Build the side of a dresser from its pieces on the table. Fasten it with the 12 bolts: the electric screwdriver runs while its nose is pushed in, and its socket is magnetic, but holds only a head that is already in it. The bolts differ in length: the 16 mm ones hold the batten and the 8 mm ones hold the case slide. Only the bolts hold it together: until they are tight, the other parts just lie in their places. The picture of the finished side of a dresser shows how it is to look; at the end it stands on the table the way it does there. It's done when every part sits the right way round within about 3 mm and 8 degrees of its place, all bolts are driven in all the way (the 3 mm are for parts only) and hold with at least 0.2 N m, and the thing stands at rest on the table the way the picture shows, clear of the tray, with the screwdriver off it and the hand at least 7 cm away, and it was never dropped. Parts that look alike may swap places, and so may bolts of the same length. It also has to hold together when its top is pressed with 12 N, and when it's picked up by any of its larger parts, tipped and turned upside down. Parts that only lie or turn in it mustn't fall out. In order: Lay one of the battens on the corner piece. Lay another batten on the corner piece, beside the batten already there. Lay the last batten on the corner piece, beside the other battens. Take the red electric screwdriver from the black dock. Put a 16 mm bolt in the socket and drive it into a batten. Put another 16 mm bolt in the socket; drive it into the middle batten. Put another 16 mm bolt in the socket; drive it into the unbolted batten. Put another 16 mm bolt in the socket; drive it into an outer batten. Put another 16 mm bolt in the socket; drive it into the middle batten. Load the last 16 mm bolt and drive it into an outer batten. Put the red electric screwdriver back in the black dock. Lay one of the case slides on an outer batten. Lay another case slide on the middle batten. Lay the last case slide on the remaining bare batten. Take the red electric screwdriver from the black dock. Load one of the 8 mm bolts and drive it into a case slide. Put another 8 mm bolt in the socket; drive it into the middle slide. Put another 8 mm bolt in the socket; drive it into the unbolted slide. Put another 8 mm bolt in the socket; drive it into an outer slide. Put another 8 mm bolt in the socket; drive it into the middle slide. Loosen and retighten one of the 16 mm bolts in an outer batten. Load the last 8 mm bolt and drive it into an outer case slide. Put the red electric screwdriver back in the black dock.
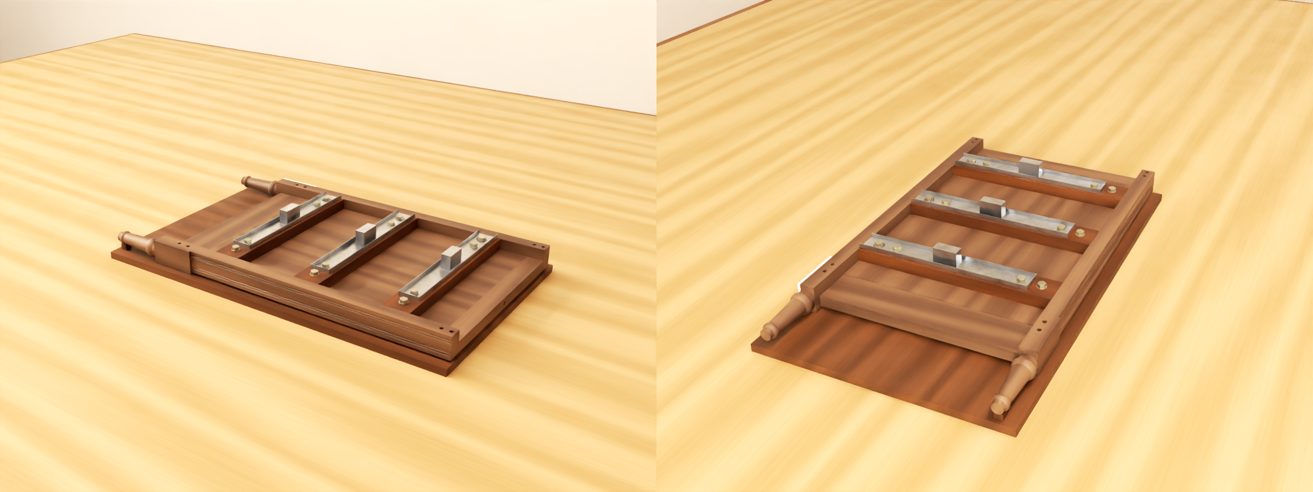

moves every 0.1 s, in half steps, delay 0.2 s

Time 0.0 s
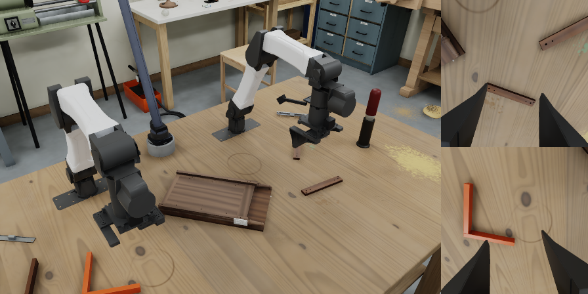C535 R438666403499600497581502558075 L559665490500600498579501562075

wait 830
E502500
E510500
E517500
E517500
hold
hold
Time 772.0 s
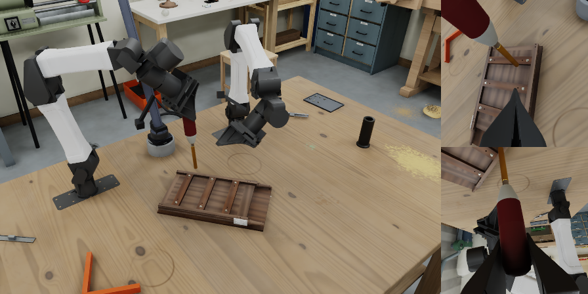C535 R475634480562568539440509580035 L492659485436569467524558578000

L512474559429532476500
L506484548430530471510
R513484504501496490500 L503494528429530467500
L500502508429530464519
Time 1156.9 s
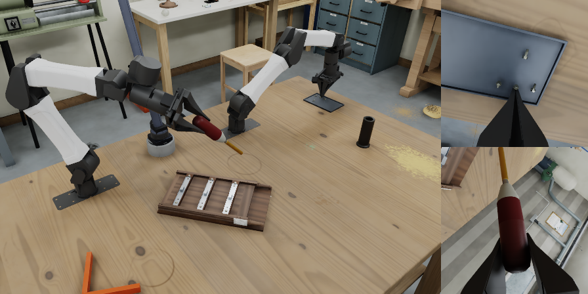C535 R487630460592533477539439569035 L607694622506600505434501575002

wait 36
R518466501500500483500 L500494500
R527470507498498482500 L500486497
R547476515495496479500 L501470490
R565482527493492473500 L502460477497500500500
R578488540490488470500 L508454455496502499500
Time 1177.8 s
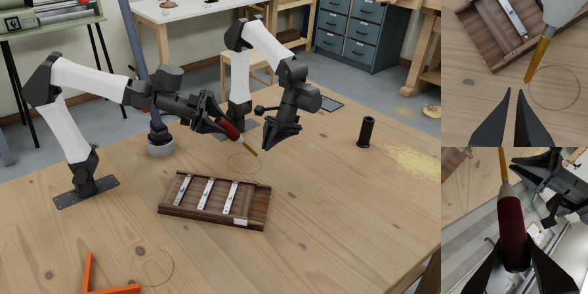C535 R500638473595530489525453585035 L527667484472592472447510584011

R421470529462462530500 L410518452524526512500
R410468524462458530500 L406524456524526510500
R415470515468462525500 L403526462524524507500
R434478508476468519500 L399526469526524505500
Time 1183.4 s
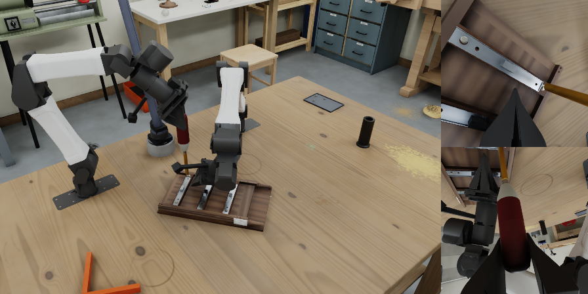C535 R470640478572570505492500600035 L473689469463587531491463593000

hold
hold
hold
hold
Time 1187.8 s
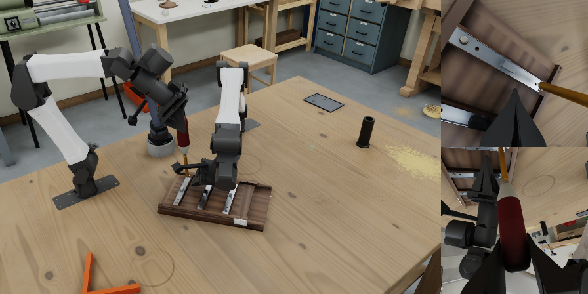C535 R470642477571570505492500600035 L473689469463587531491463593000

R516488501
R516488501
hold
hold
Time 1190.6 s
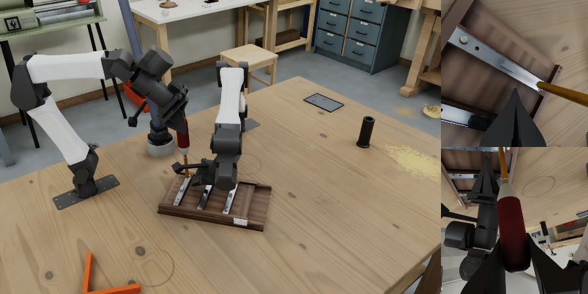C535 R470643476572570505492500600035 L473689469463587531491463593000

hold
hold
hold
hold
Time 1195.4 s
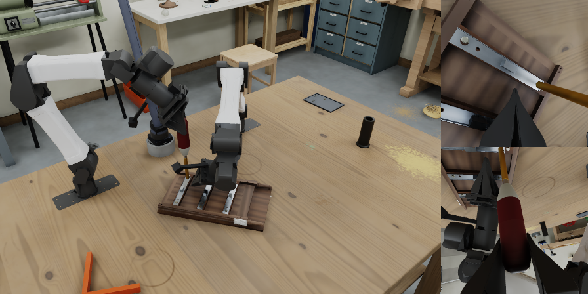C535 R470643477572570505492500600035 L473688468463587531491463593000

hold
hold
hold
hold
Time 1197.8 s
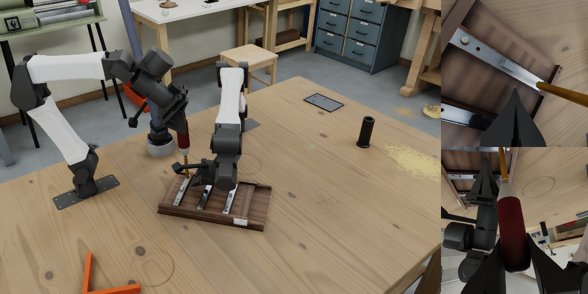C535 R470643477572570505492500600035 L473688468463587531491463593000

hold
hold
hold
hold
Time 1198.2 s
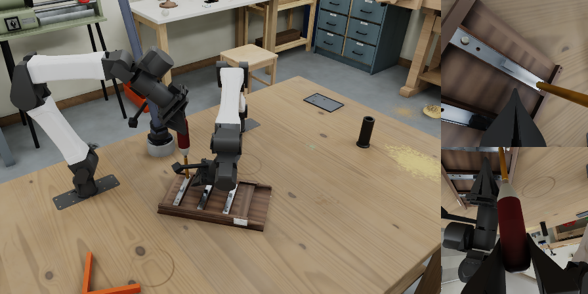C535 R470643477572570505492500600035 L473688468463587531491463593000

hold
hold
hold
hold
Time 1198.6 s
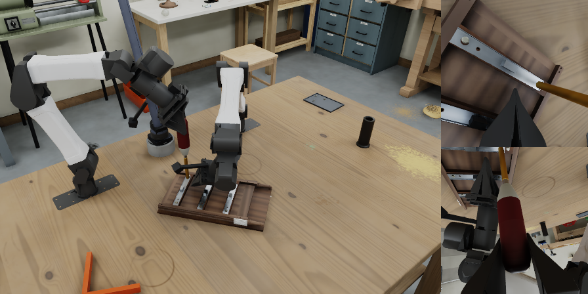C535 R470643477572570505492500600035 L473688468463587531491463593000

hold
hold
hold
hold
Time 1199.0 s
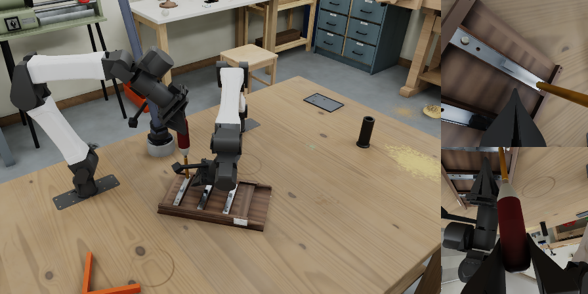C535 R470643477572570505492500600035 L473688468463587531491463593000

hold
hold
hold
hold
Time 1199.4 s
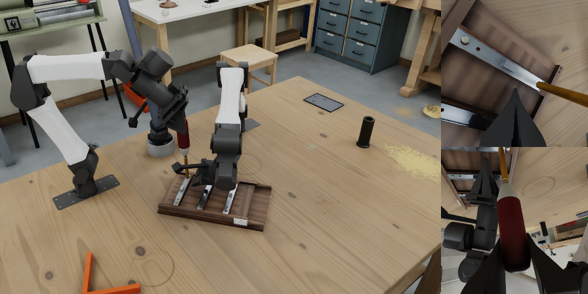C535 R470643477572570505492500600035 L473688468463587531491463593000

R504498501 L503502500
R501500501500500500500 L506504500503498500500
R499504501 L508506500
R494508500500500503500 L510508498501500496500
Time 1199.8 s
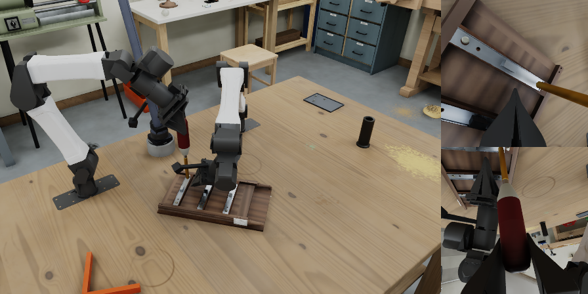C535 R470643477572569505492500600035 L473688468463587531491463593000

R492514500500500506500 L510510498
R487518499499500510500 L510514498
R483522497499500513500
R480526497500500514500 L510512498498500493500
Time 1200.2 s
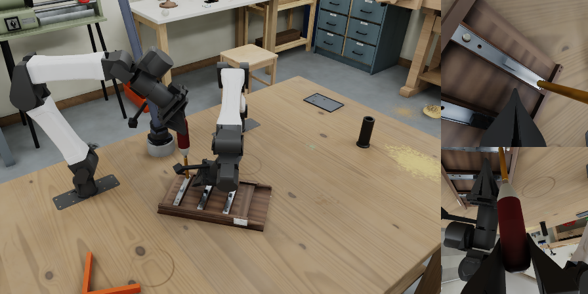C535 R470644477572569505492501600035 L473689468462587532491462592000

R476528499499500516500
R473530499
R475528498499500516500
R475528500
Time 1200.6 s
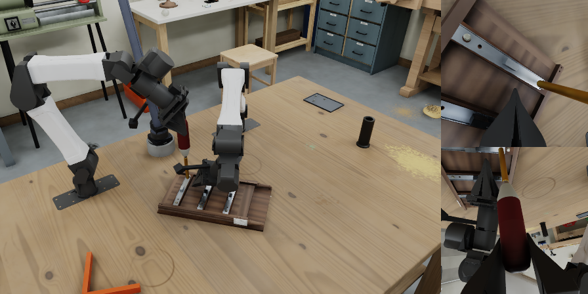C535 R470644477572570505492501600035 L473689468461587532491462592000

hold
R475528498
hold
R475528498
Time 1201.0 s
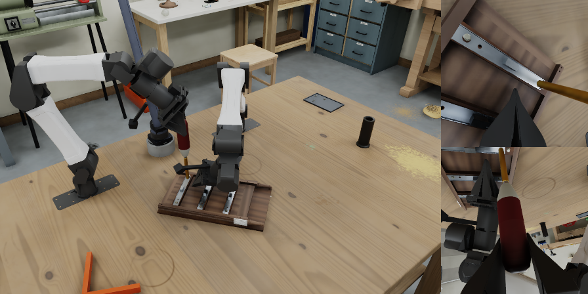C535 R470645477572569505492501600035 L473689468461587532491462592000

hold
hold
R473528499499500518500
hold
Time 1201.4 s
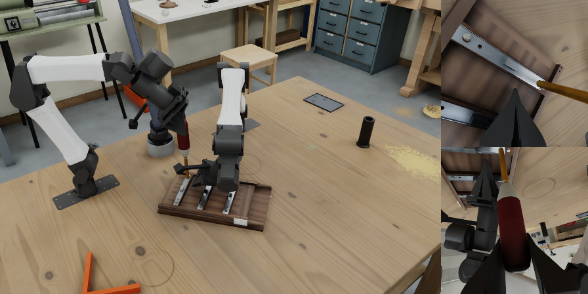C535 R470645477572569505492501600035 L473689468461587532491462592000

R472528498
hold
R470530499
hold
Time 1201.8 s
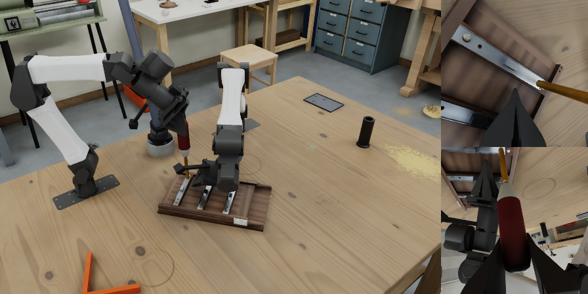C535 R470645477572570505492501600035 L473689468461587532491462592000

hold
hold
R472530500
hold
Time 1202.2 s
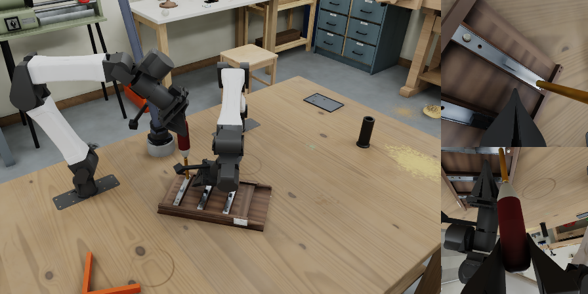C535 R470645477572570505492501600035 L473689468461587532491462592000

R470530499
hold
hold
hold
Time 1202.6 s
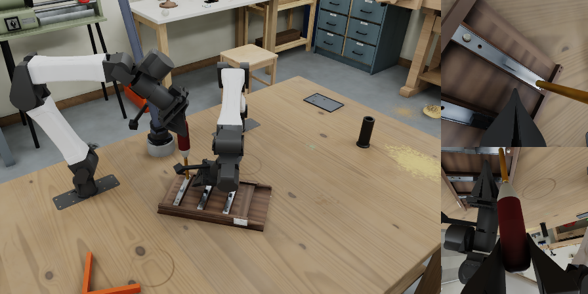C535 R470645477572569505492501600035 L473689468461587532491462592000

hold
hold
hold
hold
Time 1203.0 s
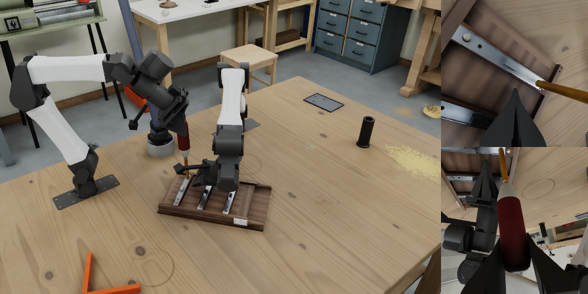C535 R470645477572569506491501600035 L473689468461587532491462592000

hold
hold
hold
hold
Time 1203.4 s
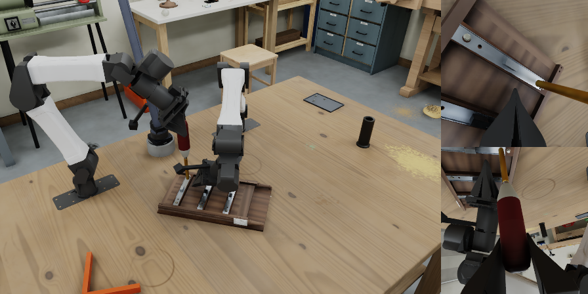C535 R470645477572569506491501600035 L473689468461587532491462592000

hold
R472528498
R477522498500504514500
R484512499500504511500
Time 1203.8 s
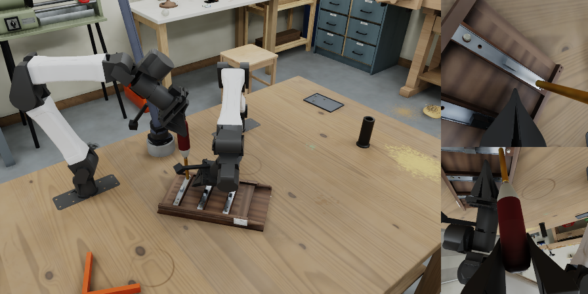C535 R470645477572569506491501600035 L473689468461587532491462592000

R494500500500502506500
R503488500503502500500
R510480498501504496500
R514472500501502493500
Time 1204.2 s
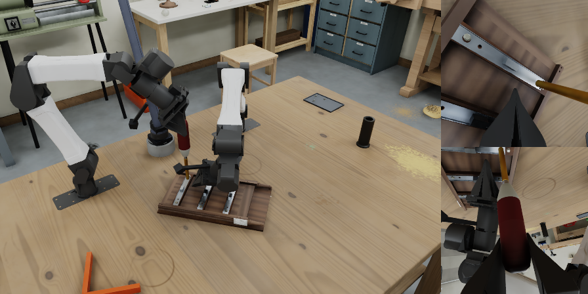C535 R470645477572570505492501600035 L473689468461587532491462592000

R514458500
R514452500
R513456498
R511462500
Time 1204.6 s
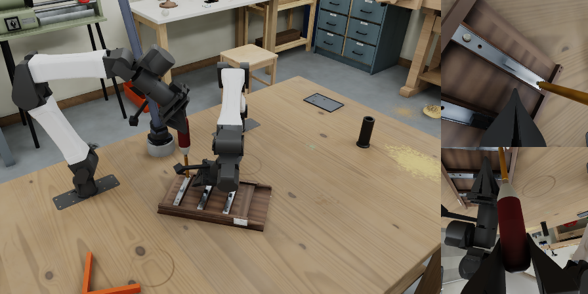C535 R470642477571570505493500600035 L473689468461587532491462592000

R513470501
hold
R514484500
hold
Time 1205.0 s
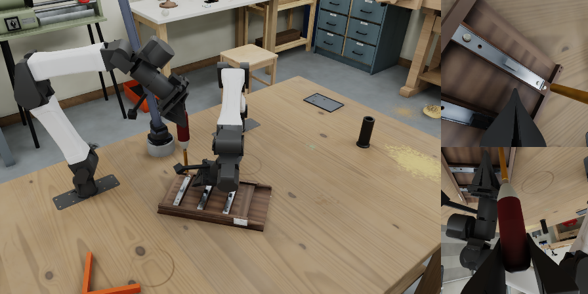C535 R470637477571570505493500600035 L473689468461587532491462592000

hold
hold
hold
hold
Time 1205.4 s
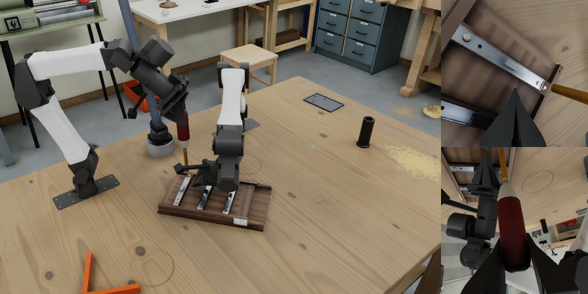C535 R470637477571570505493500600035 L473689468461587532491462592000

hold
hold
hold
hold
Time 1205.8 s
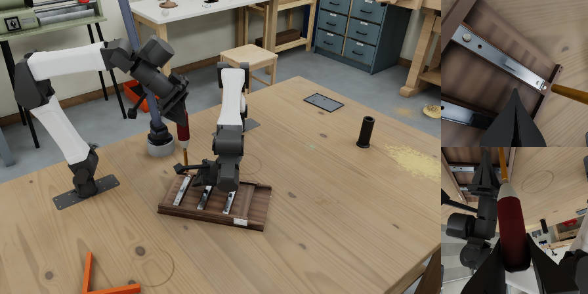C535 R470637477571570505493500600035 L473689468461587532491462592000

hold
hold
hold
hold
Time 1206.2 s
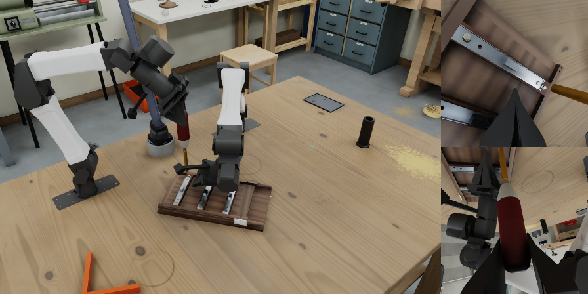C535 R470637477571570505493500600035 L473689468461587532491462592000

hold
hold
hold
hold
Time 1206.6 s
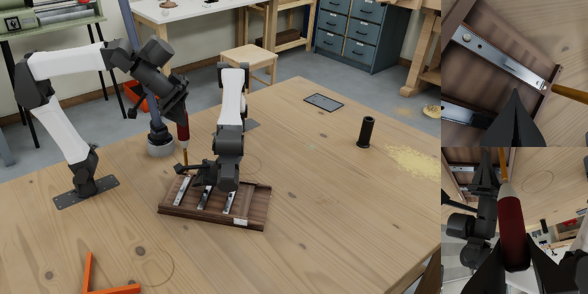C535 R470637477571570505493500600035 L473689468461587532491462592000

hold
hold
hold
hold
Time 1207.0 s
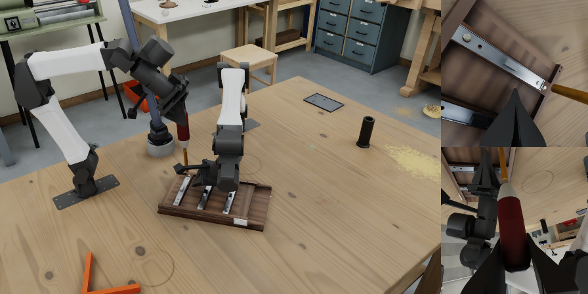C535 R470637477571570505493500600035 L473689468461587532491462592000

hold
hold
hold
hold
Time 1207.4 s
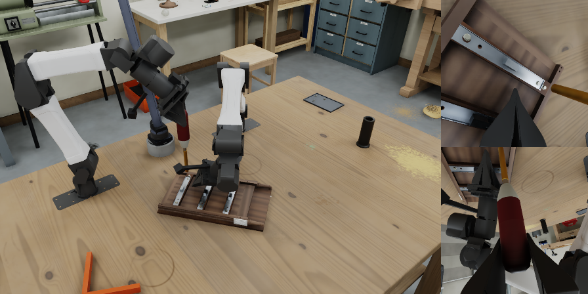C535 R470637477571570505493500600035 L473689468461587532491462592000

hold
hold
hold
hold
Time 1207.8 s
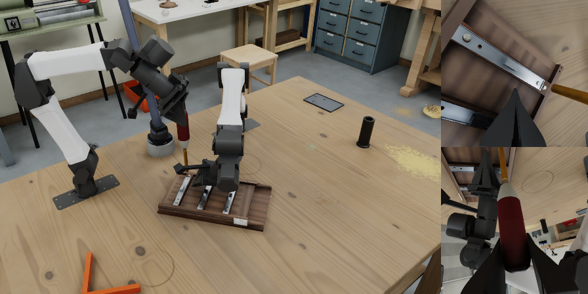C535 R470637477571570505493500600035 L473689468461587532491462592000

hold
hold
hold
hold
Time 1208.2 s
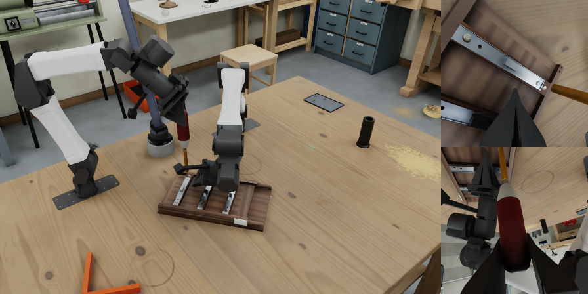C535 R470637477571570505493500600035 L473689468461586532491462592000

hold
hold
hold
hold
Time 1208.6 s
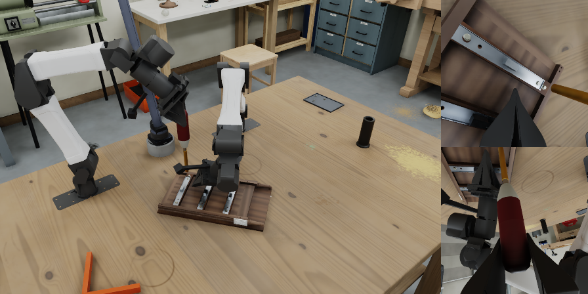C535 R470637477571570505493500600035 L473689468461586532491462592000

hold
hold
hold
hold
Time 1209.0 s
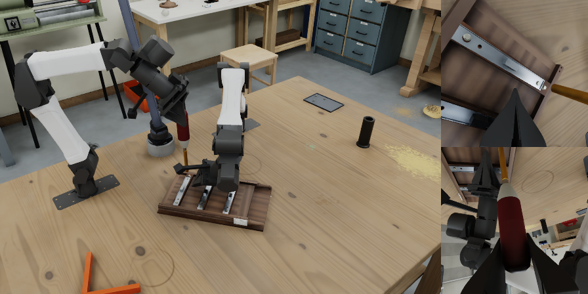C535 R470637477571570505493500600035 L473689468461586532491462592000

hold
hold
hold
hold
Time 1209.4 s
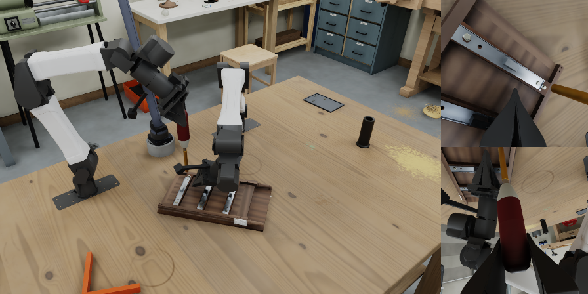C535 R470637477571570505493500600035 L473689468461586532491462592000

hold
hold
hold
hold
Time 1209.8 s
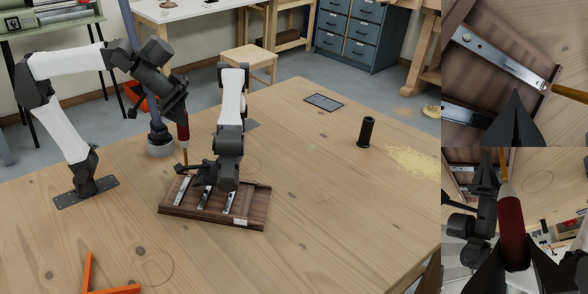C535 R470637477571570505493500600035 L473689468461586532491462592000

hold
hold
hold
hold
